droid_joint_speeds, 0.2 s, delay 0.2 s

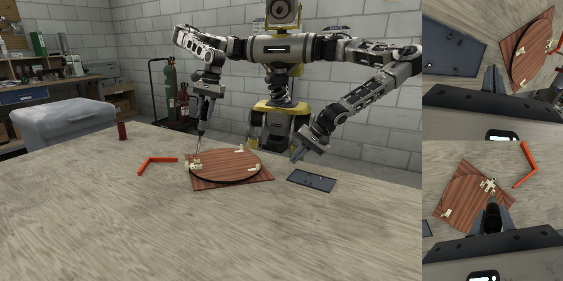R joints 107 32 -115 99 -92 76 -114, 489 -158 218, 19 -15 -97, -1 -99 15, 31. L joints 80 58 -116 105 -82 28 39, 419 173 66, 18 -54 -82, 2 -84 55, 2. Torso joints 439. Base. Camera 1280 329 481, -80 -47 -37, -49 87 -4

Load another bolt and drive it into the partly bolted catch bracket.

[0.00, 0.00, 0.00, 0.00, 0.00, 0.00, 0.00, 0.81, -1.01, 0.25, 0.96, -0.04, 1.13, -0.06, -2.46, 1.00, 0.000, 0.000, 0.000, 0.00]
